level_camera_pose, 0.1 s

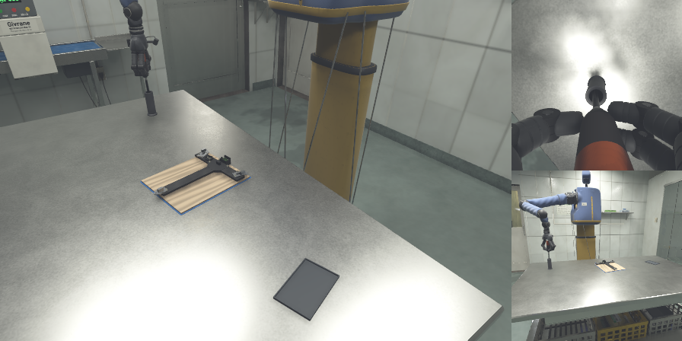R -504 472 1549, 1 100 1, -3 1 -100, 22, tips 0 -24 159, 15 20 159, -15 21 159. Base. Camera 669, 0 54 84, 100 0 0
R374618637501600501497501400022t500500500i500500500m500500500 B500500500

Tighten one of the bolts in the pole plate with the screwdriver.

R374610637502600501497501400007t500511495i500489495m500492496
